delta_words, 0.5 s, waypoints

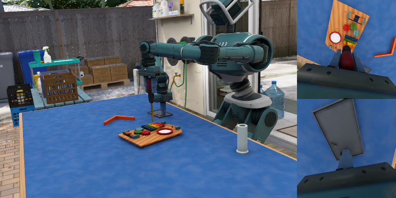R 55 498 1719, 0 100 0, 90 0 43, 0. L -10 298 1435, 0 100 1, -68 -1 73, 34. Base. Camera 520, -2 23 97, 100 7 0

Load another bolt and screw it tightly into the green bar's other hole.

R right 6 away 2 tipaway 0 L up 2 tipaway 0 close 34 B500499500
